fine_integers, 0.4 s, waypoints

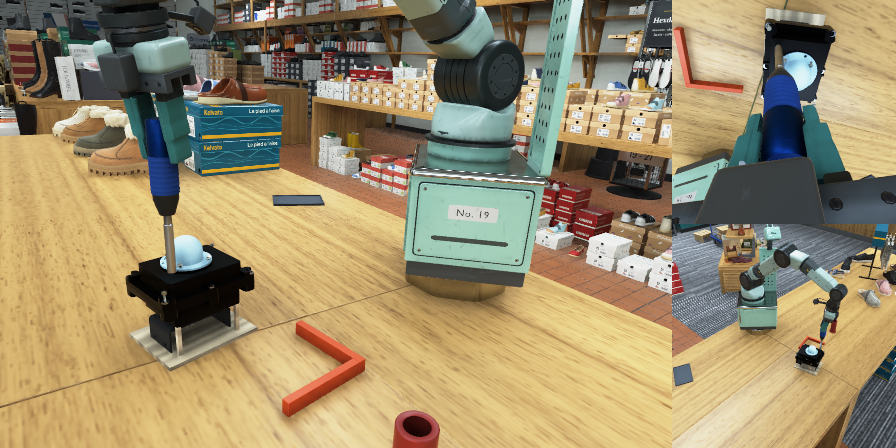R 384 360 287, -5 -20 -98, 97 -25 0, 34. Camera 81 870 389, 17 -93 -32, -98 -19 4
38428,36012,28690,23737,18400,-2470,3383

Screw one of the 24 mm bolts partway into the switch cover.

38575,36177,29818,23632,18493,-2578,2386
